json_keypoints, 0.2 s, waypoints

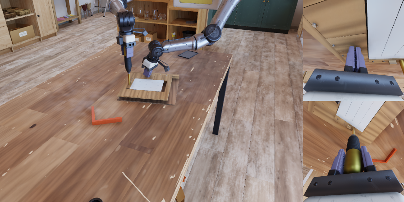R 631 -214 216, -1 1 -100, 57 82 0, 36. L 493 -163 51, -6 -34 -94, 98 -20 1, 2. Base. Camera 1707 355 650, -80 -32 -51, -37 93 0
{"right": {"points": [632.3, -215.0, 336.0, 615.4, -236.4, 215.9, 646.9, -190.6, 216.1]}, "left": {"points": [500.1, -123.3, 163.8, 503.7, -165.7, 51.1, 482.0, -161.3, 50.9]}, "base": [0.0, 0.0, 0.000]}

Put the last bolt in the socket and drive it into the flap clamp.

{"right": {"points": [630.9, -214.8, 332.0, 624.4, -222.2, 212.0, 635.9, -205.4, 212.1]}, "left": {"points": [499.2, -123.6, 159.8, 503.8, -166.2, 47.1, 480.0, -161.5, 46.9]}}
